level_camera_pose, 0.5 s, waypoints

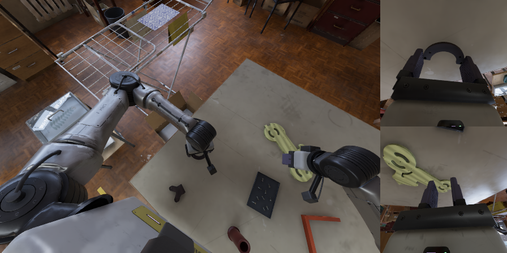R 368 477 61, 2 98 20, -99 -1 16, 30. L 38 553 113, 2 100 -6, -98 1 -20, 81. Base. Head 30 68. Camera 605, 0 93 37, 100 0 0
R592619265502598520401499516030 L510638278502600494402501480081 B500500500 E500500

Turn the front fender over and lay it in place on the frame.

R581614274497585553410521462035 L519627287520586454407502464067
